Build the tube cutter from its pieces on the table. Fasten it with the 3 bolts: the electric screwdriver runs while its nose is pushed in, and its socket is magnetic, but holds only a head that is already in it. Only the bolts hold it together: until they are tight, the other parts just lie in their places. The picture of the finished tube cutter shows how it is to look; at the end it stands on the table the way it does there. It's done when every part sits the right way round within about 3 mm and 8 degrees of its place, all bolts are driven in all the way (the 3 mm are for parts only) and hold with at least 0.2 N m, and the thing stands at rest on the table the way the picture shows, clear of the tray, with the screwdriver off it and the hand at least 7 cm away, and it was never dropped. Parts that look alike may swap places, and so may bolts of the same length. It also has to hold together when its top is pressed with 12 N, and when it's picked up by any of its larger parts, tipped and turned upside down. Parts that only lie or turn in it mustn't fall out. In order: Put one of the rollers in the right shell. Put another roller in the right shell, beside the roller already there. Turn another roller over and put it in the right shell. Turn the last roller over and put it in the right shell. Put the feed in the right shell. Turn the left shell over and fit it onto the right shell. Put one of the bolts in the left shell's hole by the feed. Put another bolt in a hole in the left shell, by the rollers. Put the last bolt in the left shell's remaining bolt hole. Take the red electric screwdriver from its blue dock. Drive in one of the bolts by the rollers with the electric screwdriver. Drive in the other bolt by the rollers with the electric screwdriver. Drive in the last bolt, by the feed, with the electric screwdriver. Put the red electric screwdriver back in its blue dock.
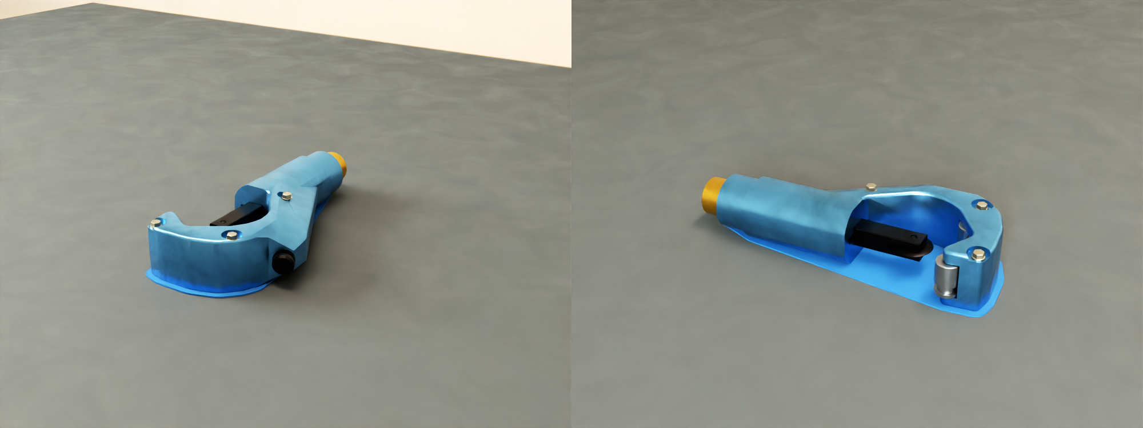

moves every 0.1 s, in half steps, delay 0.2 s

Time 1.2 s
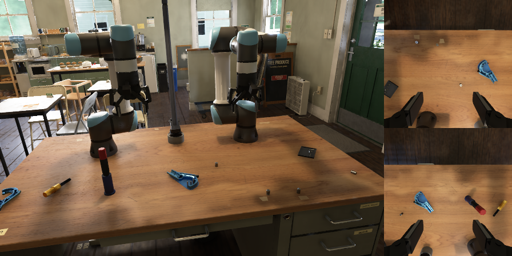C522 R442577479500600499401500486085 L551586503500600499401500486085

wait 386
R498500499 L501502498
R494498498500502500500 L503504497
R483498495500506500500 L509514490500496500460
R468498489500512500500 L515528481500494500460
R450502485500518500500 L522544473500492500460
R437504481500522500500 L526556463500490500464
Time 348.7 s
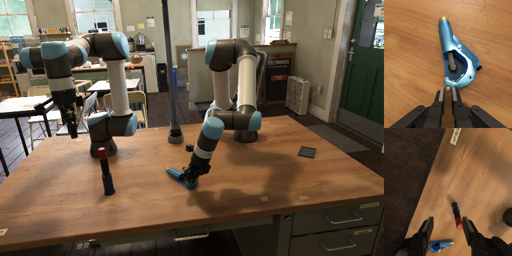C522 R390587466500600499447501585054 L493653487468592524583515554012

L501468498
L501480498
L501490498
hold
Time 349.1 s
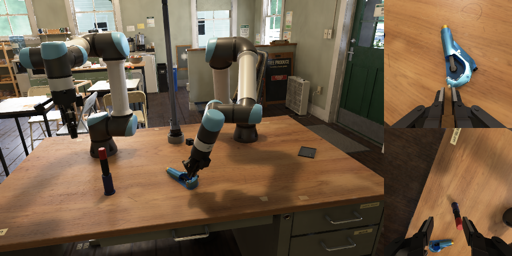C522 R390587466500600499447501585054 L493646487468592524583515554012

hold
hold
hold
hold
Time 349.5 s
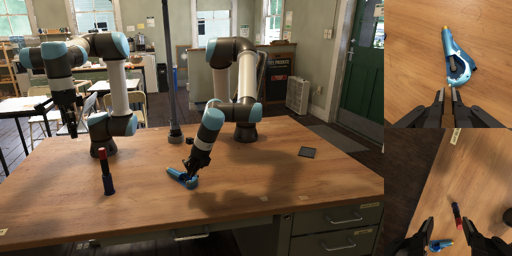C522 R390587466500600499447501585054 L494646487468592524583515554012

hold
hold
hold
hold
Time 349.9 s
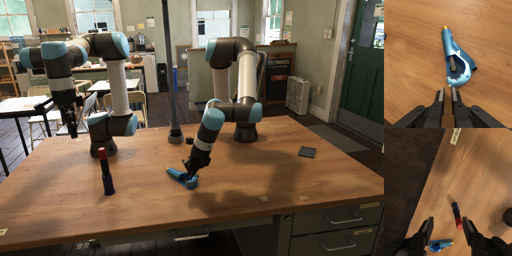C522 R390587466500600499447501585054 L494646487468592524583515554012

hold
hold
hold
hold
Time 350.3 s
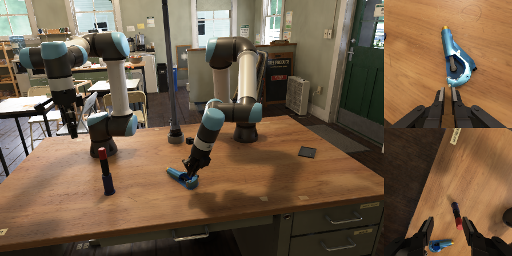C522 R390587466500600499447501585054 L494646487468592524583515554012

hold
hold
hold
hold
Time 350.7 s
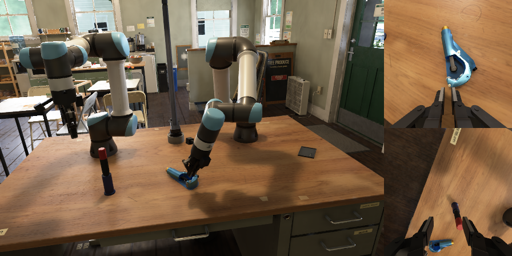C522 R390587466500600499447501585054 L494646487468592524583515554012

hold
hold
hold
hold
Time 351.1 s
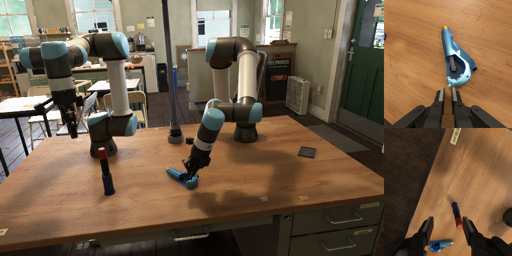C522 R390587466500600499447501585054 L494646487468592524583515554012

hold
hold
hold
hold
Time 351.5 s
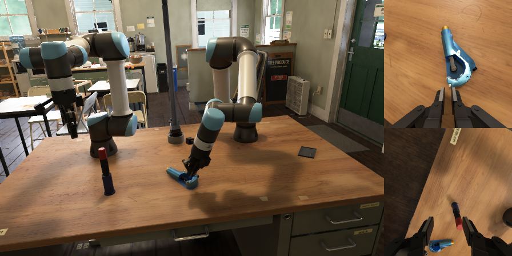C522 R390587466500600499447501585054 L494646487468592524583515554012

hold
hold
hold
hold
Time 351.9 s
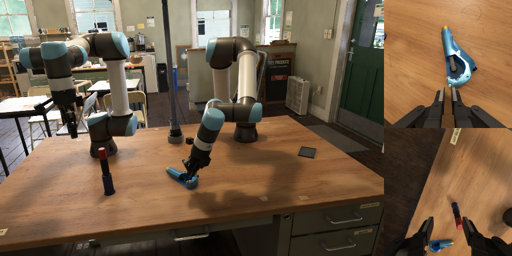C522 R390587466500600499447501585054 L494646487468592524583515554012

hold
hold
hold
hold
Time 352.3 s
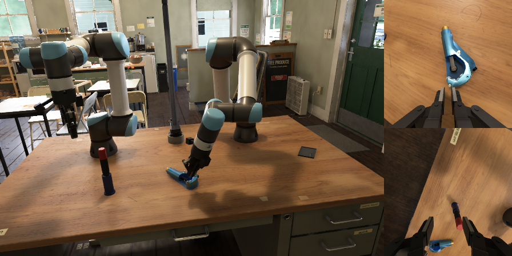C522 R390587466500600499447501585054 L494646487468592524583515554012

hold
hold
hold
hold
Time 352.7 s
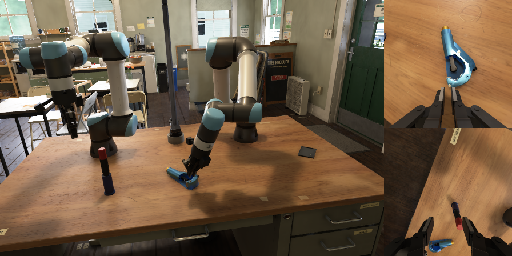C522 R390587466500600499447501585054 L494646487468592524583515554012

hold
hold
hold
hold
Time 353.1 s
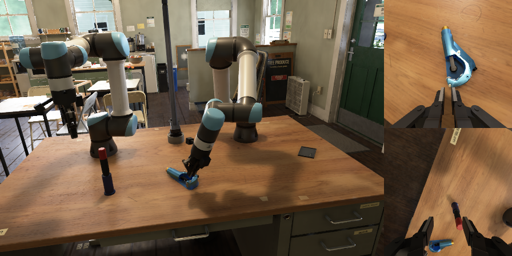C522 R390587466500600499447501585054 L494646487468592524583515554012

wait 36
L502500501
L505498503
L513496505501496498500
L532492513503488497500
L550486521503480497500
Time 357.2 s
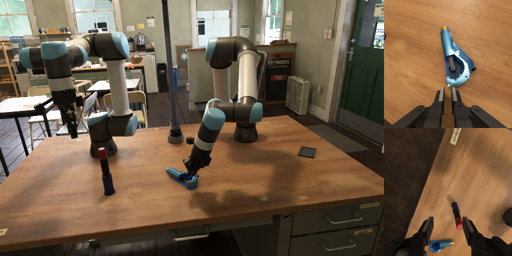C522 R390587466500600499447501585054 L494645487468592524583514554012

L567482530502474494500
L576482532502472492500
L580482533502470492500
L580486535504470493500
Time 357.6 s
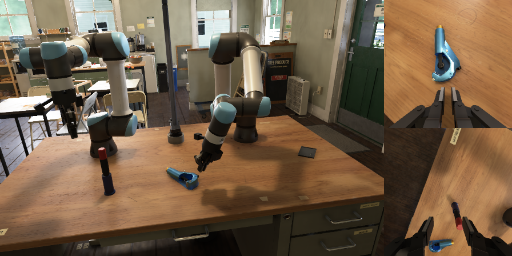C522 R390587466500600499447501585054 L507642493468593520573511567012

L581488538504470493500
L581490538503470490500
L583492536503470490500
L583496536504470491500
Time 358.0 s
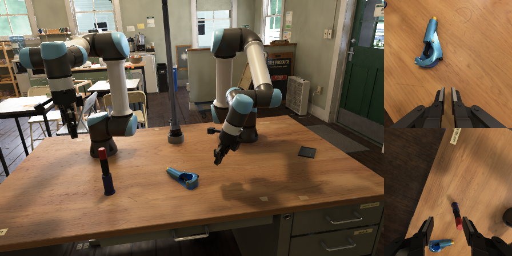C522 R390587466500600500447501585054 L525639501468594514556506583012

L585494537504468493500
L588494536504468491500
L590494536504468491500
L592496537504468491500
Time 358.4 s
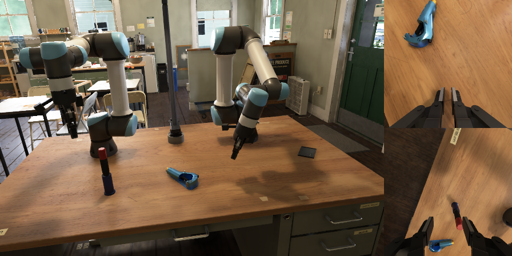C522 R390587466500600500447501585054 L543638509470595509534502594012

L592498537503468490500
L591498538503466490500
L589500538504468491500
L591502538505468489500
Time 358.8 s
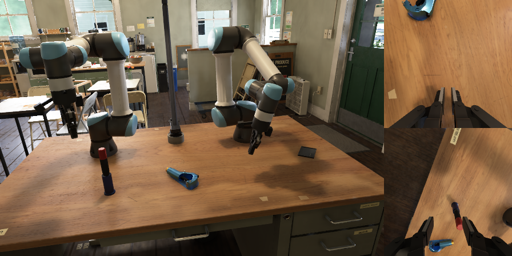C522 R390587466500600499447501585054 L564637518474596503509499600012

L591502538505466489500
L589502538504468491500
L591506540504468491500
L591508538504466491500
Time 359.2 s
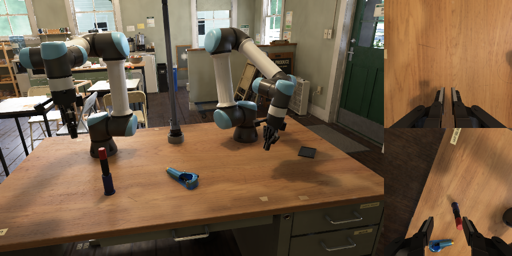C522 R390587466500600499447501585054 L583638527479598500483496599012

L591508538504466491500
L589508538504468491500
L589510538505468489500
L586512535503470490500
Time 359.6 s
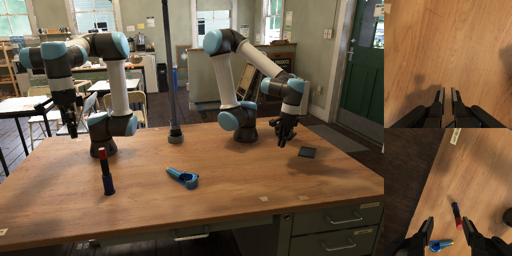C522 R390587466500600499447501585054 L603639536485599498459495591012

L586512535503470490500
L584514535504470491500
L586518535504468491500
L585520537504468491500
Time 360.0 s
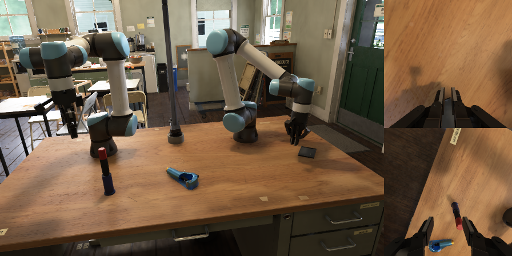C522 R390587466500600499447501585054 L622642544491600497438497579012

L582522534504472491500
L577526531503474490500
L563530527502478492500
L545532518502484494500
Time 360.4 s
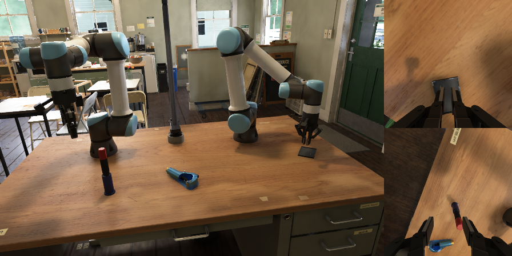C522 R390587466500600499447501585054 L640646552497600498422499562012

L527532509501490496500
L512526503
L504518501
L500508500501500498500
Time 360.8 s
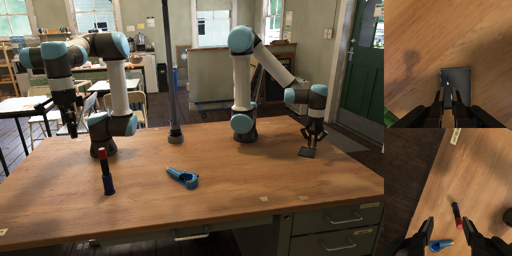C522 R390587466500600499447501585054 L648653556499600499416500554012

hold
hold
hold
hold
hold
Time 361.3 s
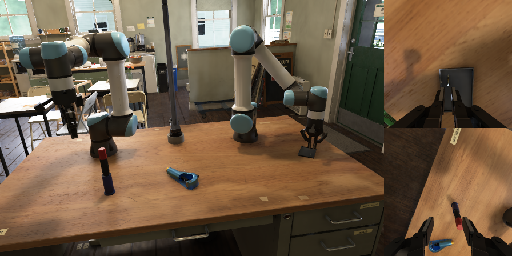C522 R390587466500600499447501585054 L648655556500600499416501554012

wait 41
L500502500
L500506500
L500510500
L500518500
L498524501501502498500
L498522501
